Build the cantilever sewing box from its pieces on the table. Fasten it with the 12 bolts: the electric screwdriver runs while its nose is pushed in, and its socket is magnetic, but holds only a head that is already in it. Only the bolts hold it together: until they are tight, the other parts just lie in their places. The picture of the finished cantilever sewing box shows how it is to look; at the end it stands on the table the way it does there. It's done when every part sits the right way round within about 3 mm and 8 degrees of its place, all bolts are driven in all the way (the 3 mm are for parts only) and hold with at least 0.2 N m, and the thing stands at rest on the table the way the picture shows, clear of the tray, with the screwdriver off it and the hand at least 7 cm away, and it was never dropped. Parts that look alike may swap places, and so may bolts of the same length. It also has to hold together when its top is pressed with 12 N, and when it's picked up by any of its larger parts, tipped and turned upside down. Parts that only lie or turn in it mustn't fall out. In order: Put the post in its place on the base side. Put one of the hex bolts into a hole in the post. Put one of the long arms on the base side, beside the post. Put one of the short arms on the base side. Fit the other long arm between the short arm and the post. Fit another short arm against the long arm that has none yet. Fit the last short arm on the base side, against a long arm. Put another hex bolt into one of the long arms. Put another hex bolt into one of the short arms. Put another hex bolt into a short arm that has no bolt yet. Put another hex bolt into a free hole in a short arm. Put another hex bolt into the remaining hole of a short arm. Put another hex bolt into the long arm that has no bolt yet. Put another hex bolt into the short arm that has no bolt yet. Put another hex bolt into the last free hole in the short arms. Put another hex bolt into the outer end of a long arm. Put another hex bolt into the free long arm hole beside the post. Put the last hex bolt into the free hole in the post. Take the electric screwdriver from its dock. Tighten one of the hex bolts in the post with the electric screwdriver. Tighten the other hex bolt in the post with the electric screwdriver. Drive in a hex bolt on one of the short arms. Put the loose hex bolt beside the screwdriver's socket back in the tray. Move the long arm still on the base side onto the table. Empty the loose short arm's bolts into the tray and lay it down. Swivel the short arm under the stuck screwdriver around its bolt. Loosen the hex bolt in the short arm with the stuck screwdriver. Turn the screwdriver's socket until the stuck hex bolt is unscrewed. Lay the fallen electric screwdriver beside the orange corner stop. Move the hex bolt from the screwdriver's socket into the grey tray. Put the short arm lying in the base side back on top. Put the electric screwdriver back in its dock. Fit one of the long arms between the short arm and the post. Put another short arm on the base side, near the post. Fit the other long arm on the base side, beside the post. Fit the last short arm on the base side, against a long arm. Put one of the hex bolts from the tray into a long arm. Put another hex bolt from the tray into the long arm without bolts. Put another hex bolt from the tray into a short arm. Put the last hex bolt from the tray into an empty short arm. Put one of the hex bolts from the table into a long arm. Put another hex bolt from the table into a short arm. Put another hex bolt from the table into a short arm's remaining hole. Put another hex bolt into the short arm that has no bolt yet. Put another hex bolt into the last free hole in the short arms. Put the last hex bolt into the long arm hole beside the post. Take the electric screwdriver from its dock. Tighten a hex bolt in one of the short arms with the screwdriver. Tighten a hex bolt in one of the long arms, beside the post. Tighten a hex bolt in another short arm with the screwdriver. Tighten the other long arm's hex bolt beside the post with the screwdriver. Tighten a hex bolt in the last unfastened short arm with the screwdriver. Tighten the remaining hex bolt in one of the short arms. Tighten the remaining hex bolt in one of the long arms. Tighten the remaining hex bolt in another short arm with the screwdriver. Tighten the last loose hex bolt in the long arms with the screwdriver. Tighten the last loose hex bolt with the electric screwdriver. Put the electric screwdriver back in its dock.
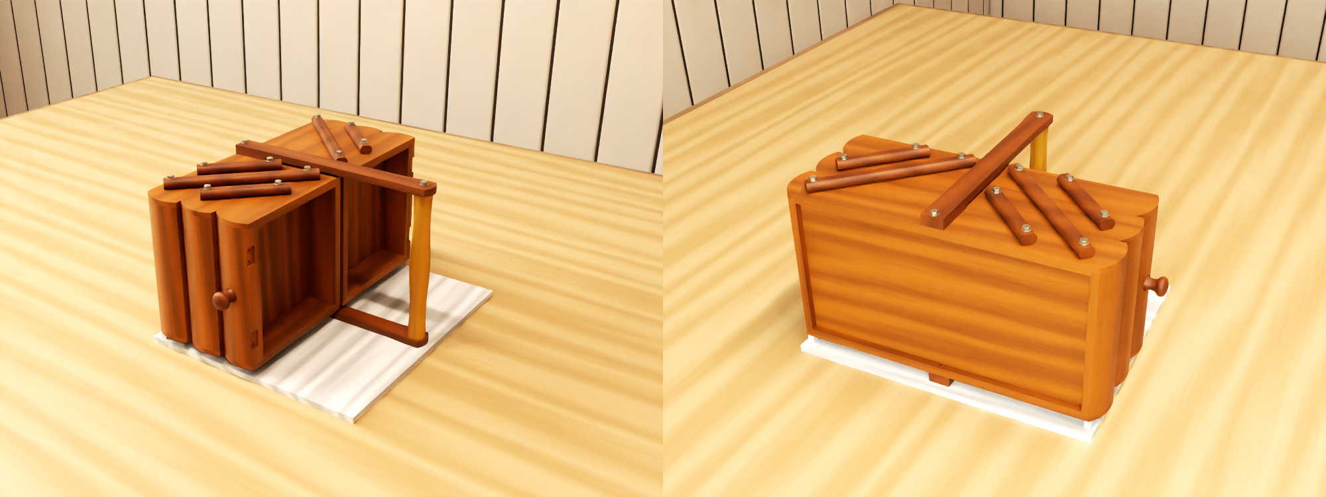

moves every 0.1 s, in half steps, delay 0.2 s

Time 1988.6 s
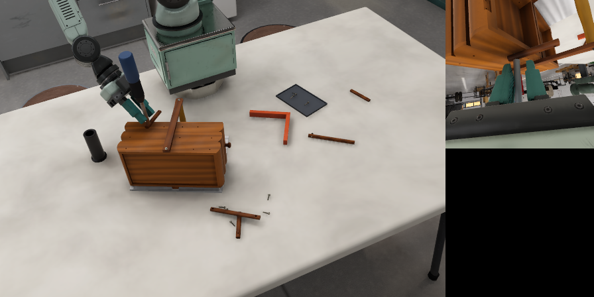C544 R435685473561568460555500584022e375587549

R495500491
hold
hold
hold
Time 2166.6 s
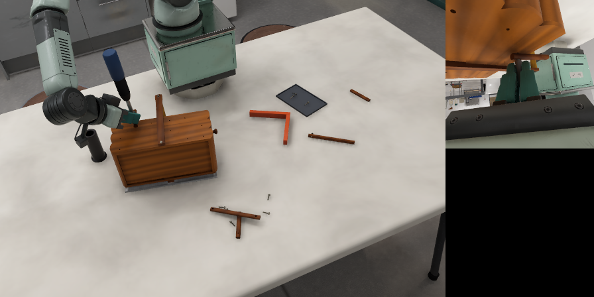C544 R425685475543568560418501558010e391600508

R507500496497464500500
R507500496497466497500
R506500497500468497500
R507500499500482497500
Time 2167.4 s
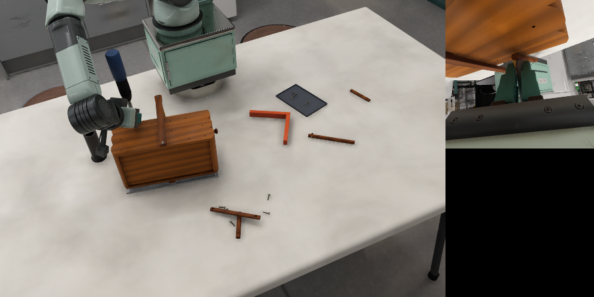C544 R426685475518568571403502522026e400602500

R500500500497504500500
R499500499493516504500
R497500497488528508500
R497500497491532505500
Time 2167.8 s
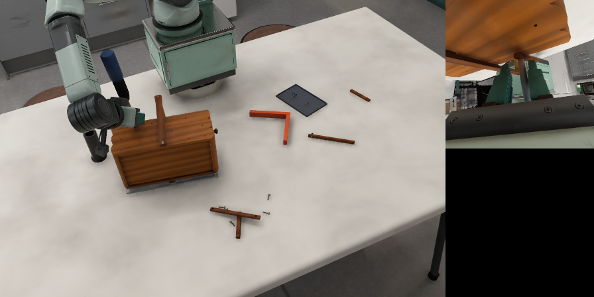C544 R426685475521570568404501527028e399601502

R499500499496532501500
R499500501500534500500
R500500503501534499500
R500500500500534500500
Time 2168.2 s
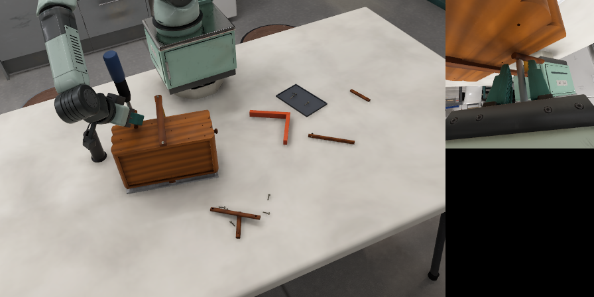C544 R426685474534573559414500550028e395598507

R499500499500532500500
R500500500500532500500
R499500501500532500500
R499500501500532500500
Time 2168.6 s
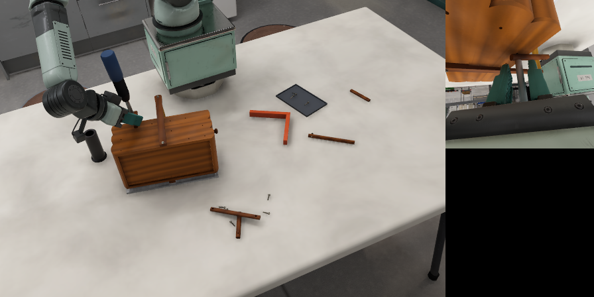C544 R426685474548573549429500570028e390596512

R500500500500532500500
R499500501500534500500
R499500501500534500500
R500500500499532499500
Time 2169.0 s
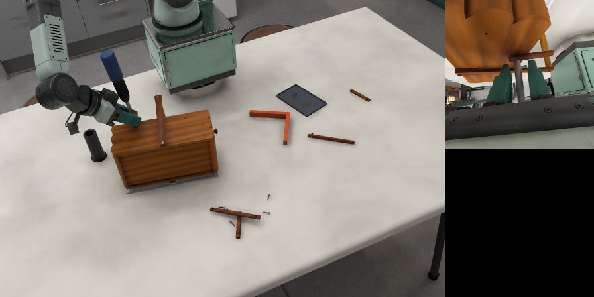C544 R425685475559573535449500586028e387593518

R500500503499532501500
R499498501499532501500
R499498501500534500500
R500500500500534500500
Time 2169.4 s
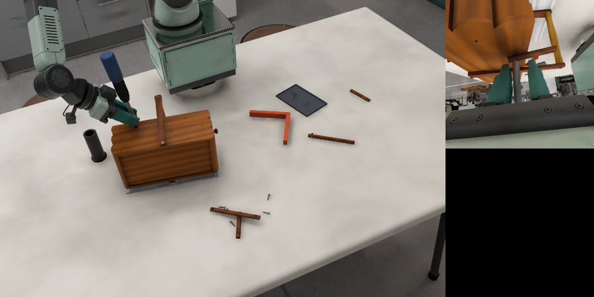C544 R425685475565573519471500596028e384589525

R500500500500532500500
R500500503499532499500
R500500503500534500500
R500500500500532500500
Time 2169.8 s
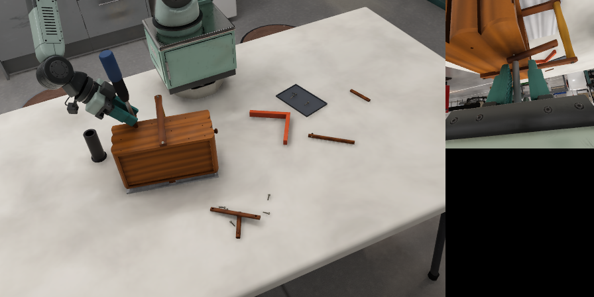C544 R425685475568573502496500600028e382586532

R500500500500532500500
R501500501500532500500
R501498501500532500500
R500500503500532500500
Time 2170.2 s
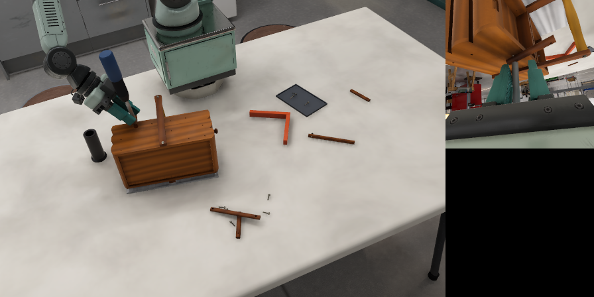C544 R425685475567573485521500598028e381583539

R499500501500532500500
R500498500500532500500
R501500501500530500500
R501500501500518500500
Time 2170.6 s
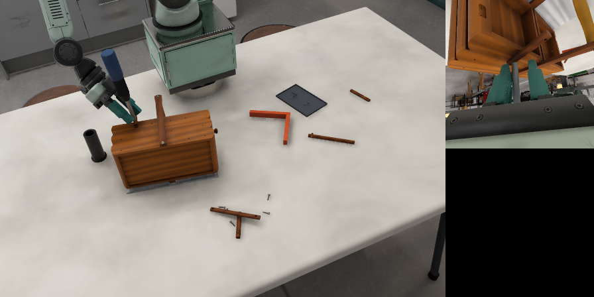C544 R425685475561573469545500589028e380580546

hold
hold
hold
hold
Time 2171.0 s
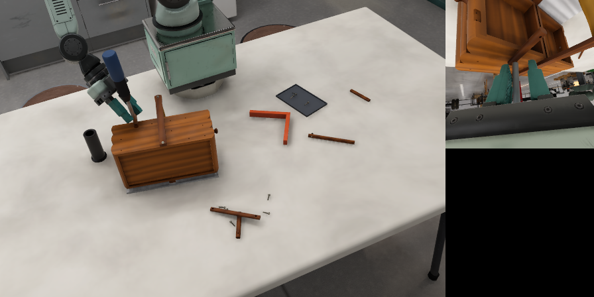C544 R425685475558573465552500585028e380580548

hold
hold
hold
hold
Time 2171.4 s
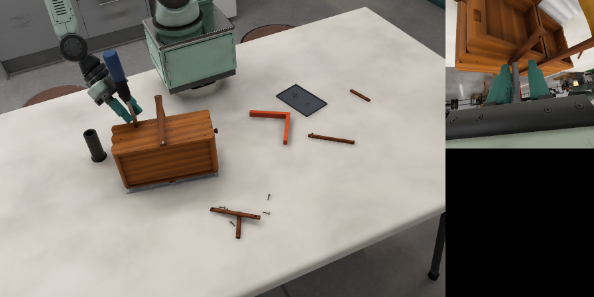C544 R425685475558573465552500586028e380580548

hold
hold
hold
hold
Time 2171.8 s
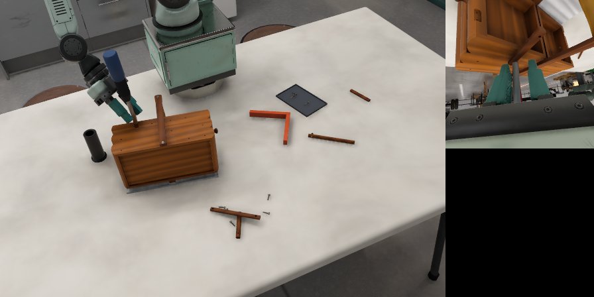C544 R425685475558573465552500586028e380580548

hold
hold
hold
hold
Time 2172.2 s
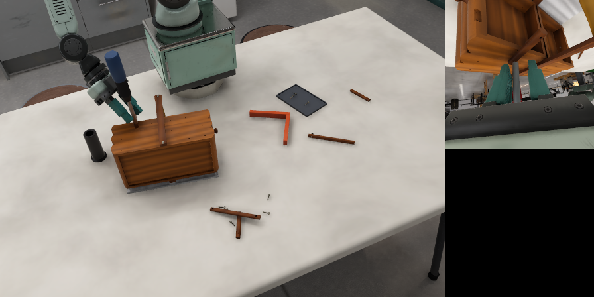C544 R425685475558573465552500585028e380580548

hold
hold
hold
hold
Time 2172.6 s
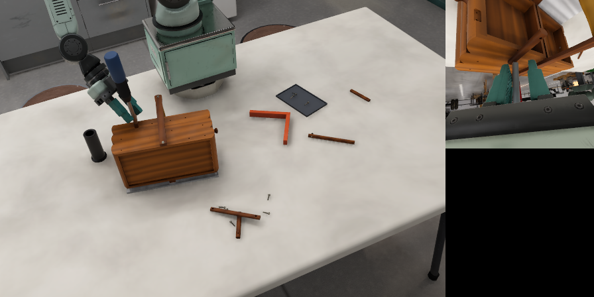C544 R425685475558573465552500586028e380580548

hold
hold
hold
hold
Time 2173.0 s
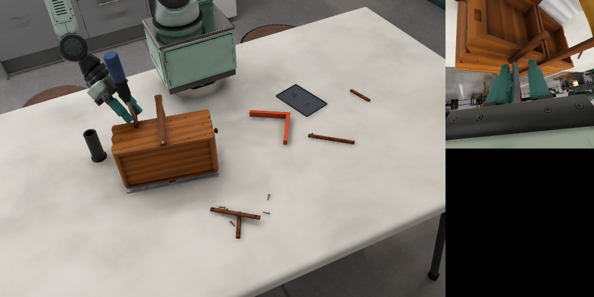C544 R425685475558573465552500586028e380580548

hold
hold
hold
hold
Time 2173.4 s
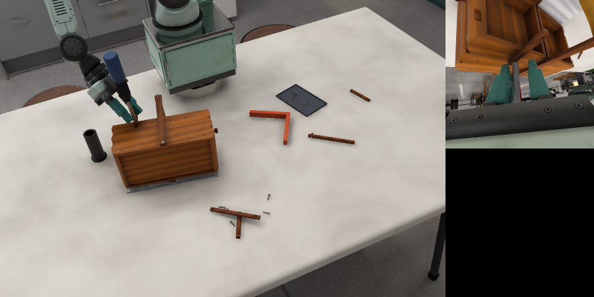C544 R425685475558573465552500586028e380580548

hold
hold
hold
hold
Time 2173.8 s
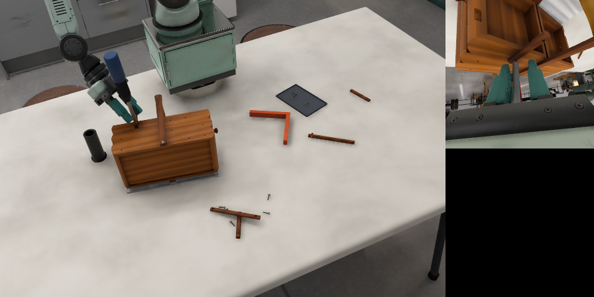C544 R425685475558573465552500586028e380580548

hold
hold
R499500499501500499500
R495500494509500497500
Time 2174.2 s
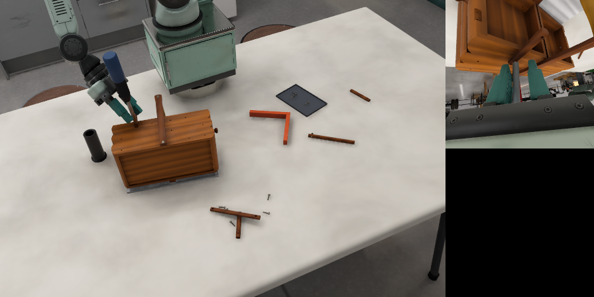C544 R425685475558573465552500586028e380580548

R493500490513500496472
R495500491509500497500
hold
hold
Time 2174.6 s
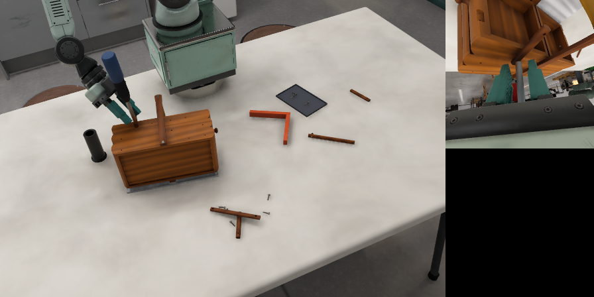C544 R424685474560574470552493585017e382579544

hold
hold
R499500499500496500500
R500500497500482500500
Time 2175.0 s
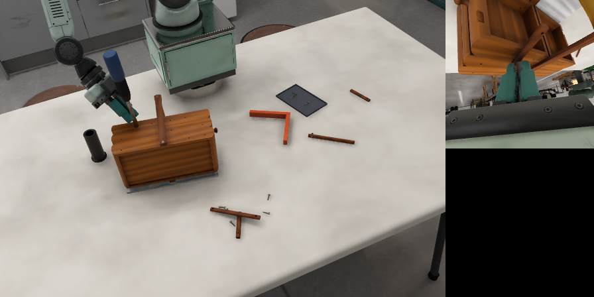C544 R424685474560574470552493585010e382579544

R500498497499470499500
R500498497497466500500
R500498497499466501500
R502498496499466501500
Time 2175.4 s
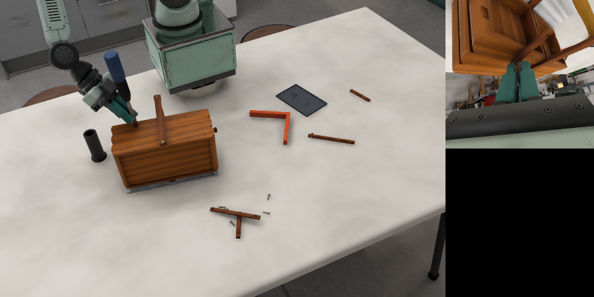C544 R424685474565574482534493594010e383581539

R503500497499464499500
R502500496500464497500
R503498497500464497500
R503498497497466500500
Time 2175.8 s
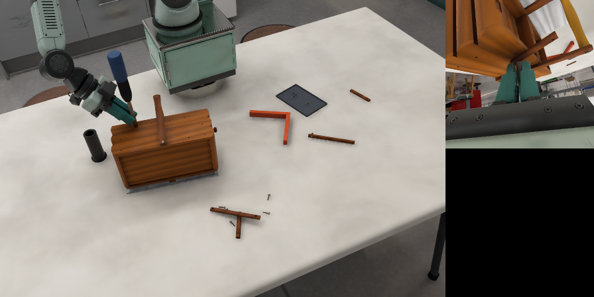C544 R424685474567574501508492599010e384585532

R503498497499466499500
R504500496499466499500
R504500496499466499500
R506500497499466499500
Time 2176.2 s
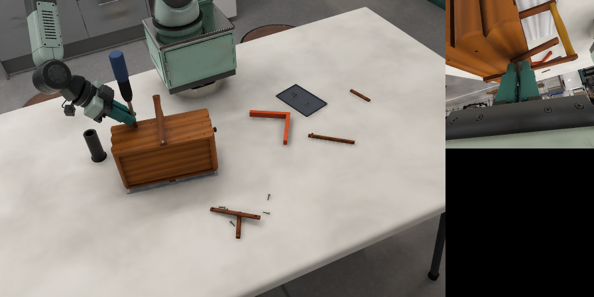C544 R424685473565574518481492598010e385589524

R506498497499466499500
R506498497497466497500
R504498499499466499500
R504498499499464499500
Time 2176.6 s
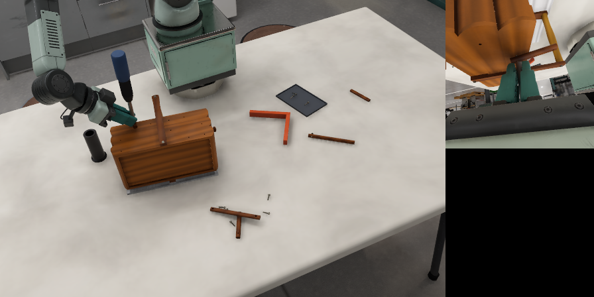C544 R424685473558574534456493590010e388592518

R504500502501464499500
R506500500500466497500
R506500500499466499500
R506500500499464499500
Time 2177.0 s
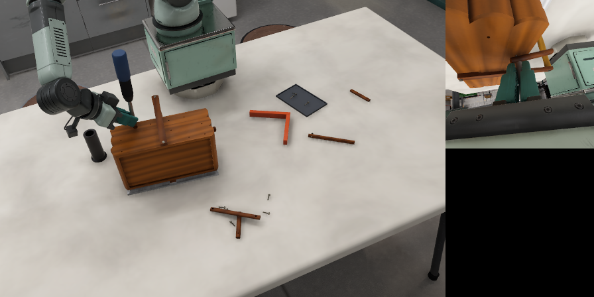C544 R424685473547574549434493575010e392595511

R506500500500466497500
R504500502500464500500
R504500502500464500500
R504500502500464500500
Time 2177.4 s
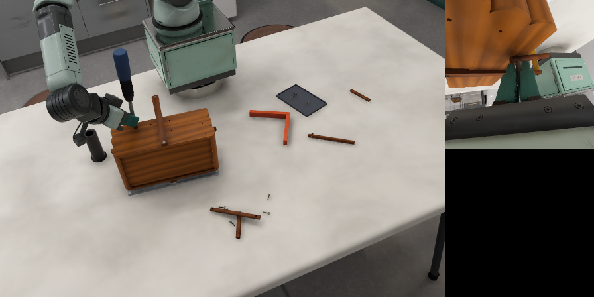C544 R424685473534574558418493557010e395597507

R504498502500464497500
R503500503500464497500
R501500501500468500500
R504498502500480500500
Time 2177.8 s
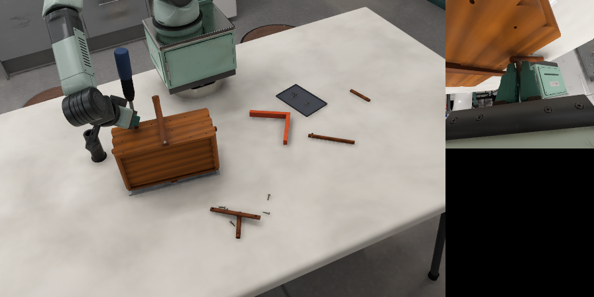C544 R425685473516574565405494531010e401598502

R503498503501494499518
hold
hold
hold
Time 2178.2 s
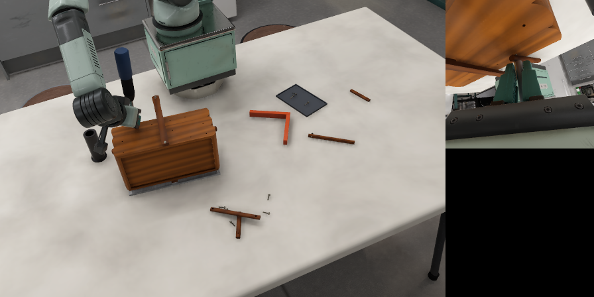C544 R425685473510574567403493522028e403598500

R500502500500504497500
R500502497499516490500
R499500496498528486500
R497500497499534490500
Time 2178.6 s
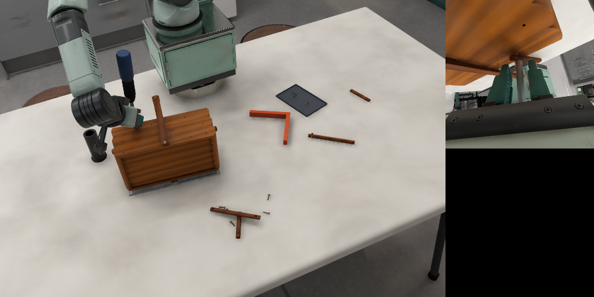C544 R425685473516573566404496528028e401599501

R499500499500534497500
R499500501500534500500
R499500501500532500500
R500500500500532500500
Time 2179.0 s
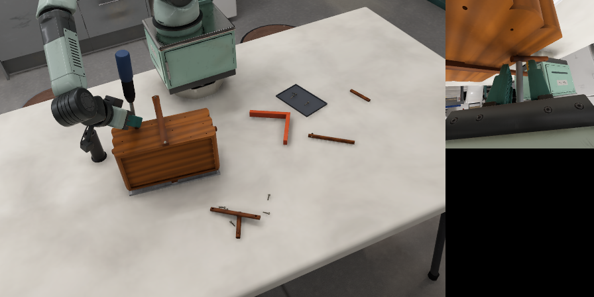C544 R425685472535573559414500551028e395599506

R500500500500532500500
R499500501500534500500
R499500501500534500500
R499498501500532500500
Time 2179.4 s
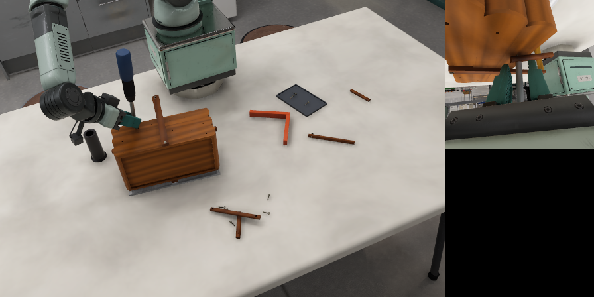C544 R425685472549573548430500571028e391597511

R499500501500532500500
R500500500500532500500
R500500500500534500500
R499500501499534499500
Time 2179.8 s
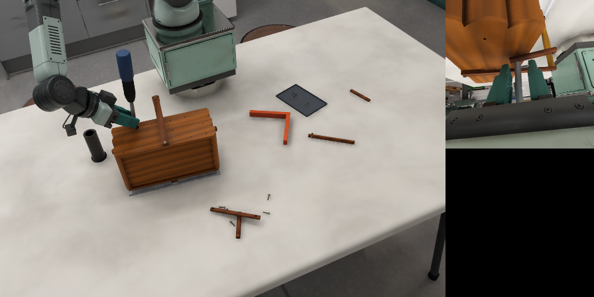C544 R424685473559573535449500586028e387594517

R499500501499532499500
R500498500499532501500
R500498500499532501500
R499500501500534500500
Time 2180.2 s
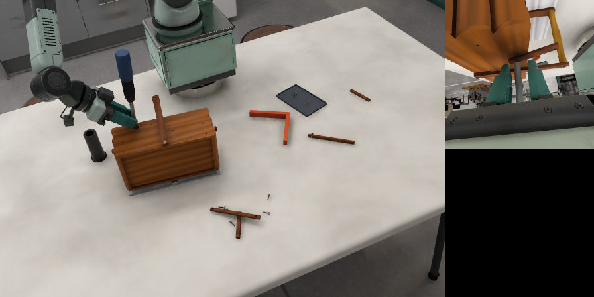C544 R424685473565573521469500595028e384591523

R499500501500534500500
R501500501500532500500
R500500500500532500500
R499500501500534500500
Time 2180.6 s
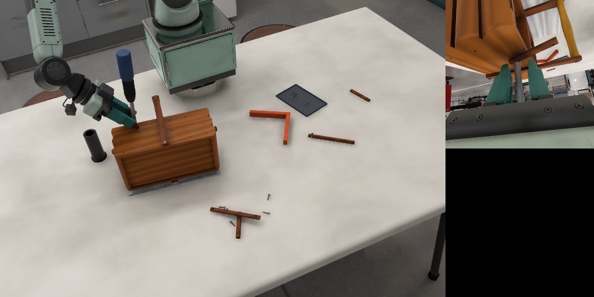C544 R424685473568573502497500600028e382587531

R500500503500534500500
R501500501500532500500
R500500500500532500500
R500500500500532500500
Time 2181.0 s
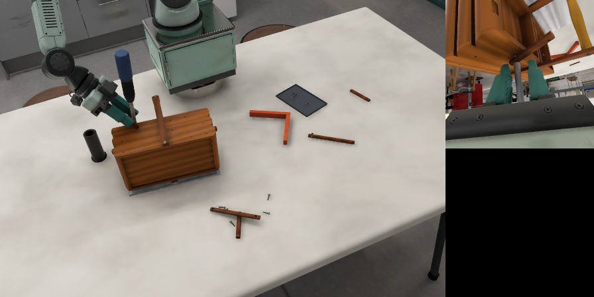C544 R424685473567573485522500598028e381583538

R500500503500532500500
R500500503500532500500
R500498500500530500500
hold
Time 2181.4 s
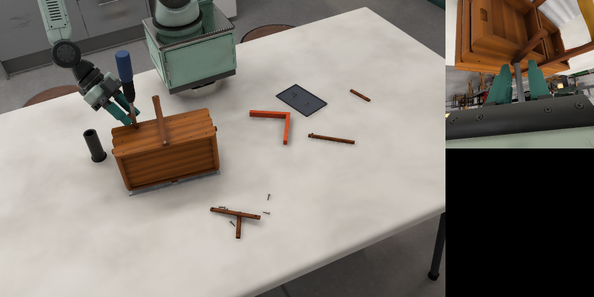C544 R424685474561573469545500589028e380581544

R500500500500504500500
hold
hold
hold
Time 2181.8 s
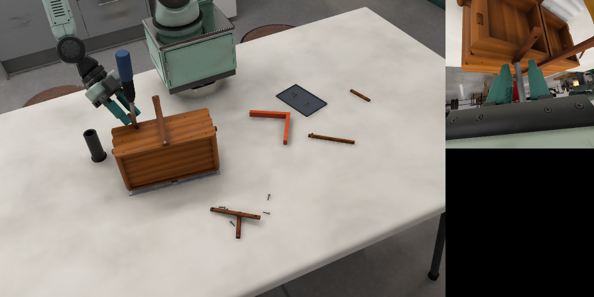C544 R424685473558573465552500586028e380580546

hold
hold
hold
hold
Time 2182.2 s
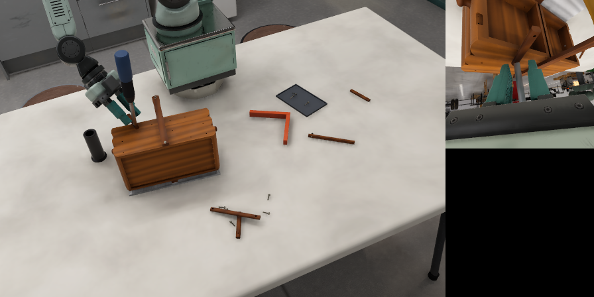C544 R424685473558573465552500586028e380580546

hold
hold
hold
hold
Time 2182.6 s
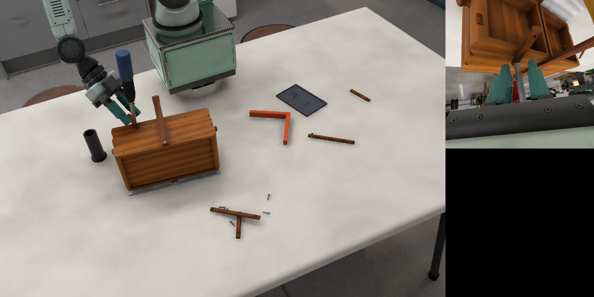C544 R424685473558573465552500586028e380580546

hold
R500500500500500503500
R500500494503500509500
R502500493504500513472
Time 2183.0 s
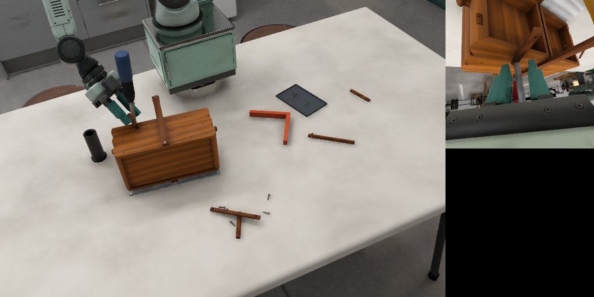C544 R424685473558574465552500586028e380580546

R499498496
R499500499
hold
R501500499500496500500
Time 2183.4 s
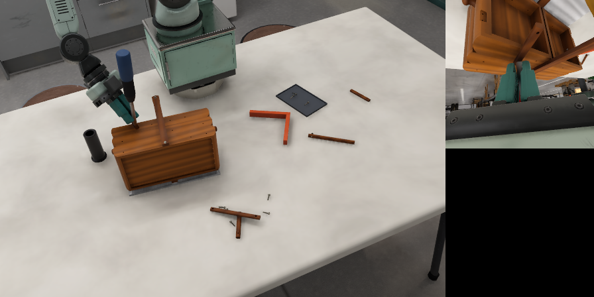C544 R424685473554577466552502586010e384577544

R501500499500482500500
R503500497500470500500
R504500496499466499500
R504500496499464499500
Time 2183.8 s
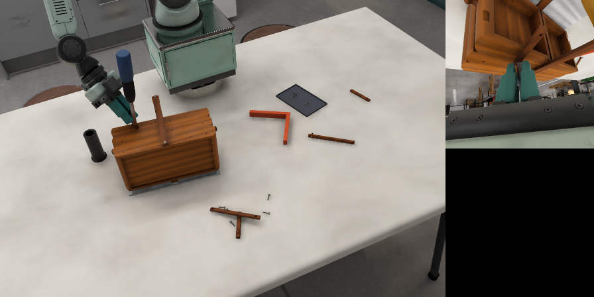C544 R424685472557578473541502591010e385577541

R506500497499464499500
R506500497499464499500
R506500497499464499500
R506502497499464499500
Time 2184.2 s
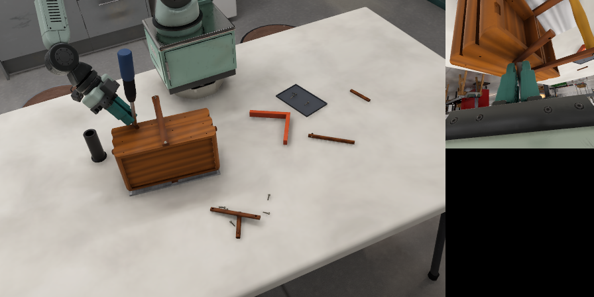C544 R424685472562578489515502599010e385581535

R506502497499464499500
R506502497499466499500
R506500497500464500500
R506500497500464500500
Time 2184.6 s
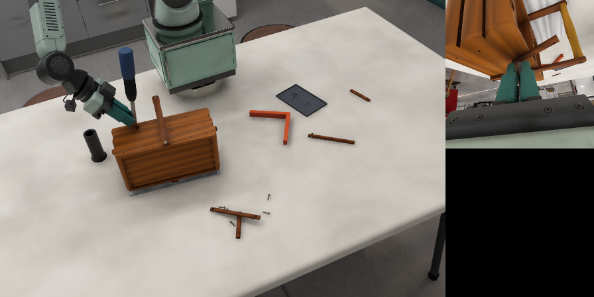C544 R424685472563577506488502599010e385585528

R507502499499464499500
R507502499497464497500
R507502499497464497500
R506502500499464499500
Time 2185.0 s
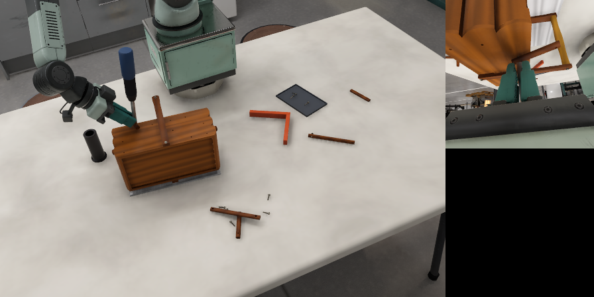C544 R424685471559578521465501594010e387587523

R506502500499464499500
R506502500499466499500
R507502502501464499500
R507502502501464499500
